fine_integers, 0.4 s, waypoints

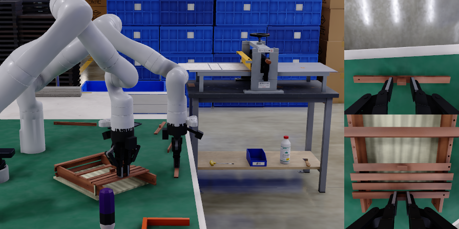R 457 -105 76, 0 1 -100, 74 67 0, 17. L 639 116 32, 0 0 -100, -5 -100 0, 36. Camera 585 -1731 669, 2 97 -24, 100 -2 0
45747,-10468,7632,-12733,-28650,-113,1702,63930,11597,3206,-31387,833,12,3618

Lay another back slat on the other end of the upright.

45773,-10367,7512,-12738,-28667,-165,1189,63928,11572,3289,-31390,840,-7,1215
